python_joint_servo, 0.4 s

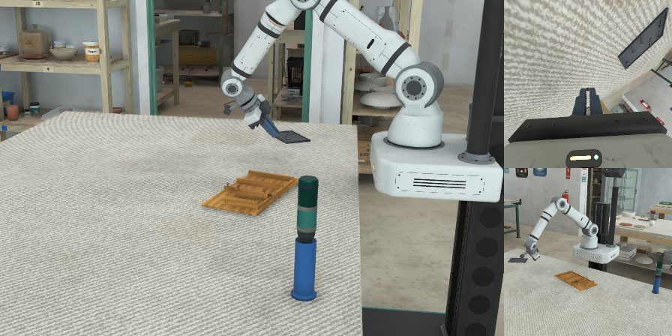R joints 20 49 95 -33 68 14, 471 -268 835, -57 -33 -75, -8 -89 44, 6. Torso joints 480. Base. Camera 301 1738 1335, 11 -95 -30, -99 -12 1
arm.servo_j([0.349, 0.859, 1.666, -0.568, 1.192, 0.245])
arm.gripper.move(0.006)
torso.move(0.480)
base.move(0.000, 0.000, 0.000)

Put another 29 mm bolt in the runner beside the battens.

arm.servo_j([0.191, 0.746, 1.849, -0.454, 1.066, 0.725])
arm.gripper.move(0.000)
